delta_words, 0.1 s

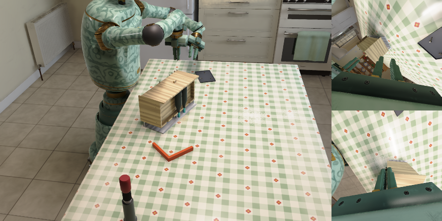R 30 731 1666, 0 100 1, 96 0 -28, 6. L 125 808 1848, -21 50 -84, 84 54 11, 20. Base. Camera 1723, -2 54 84, 100 4 0

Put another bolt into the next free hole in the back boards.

R left 23 down 1 near 45 tipaway 0 close 3 L right 12 down 15 away 11 tipaway 9 ccw 13 tipleft 15
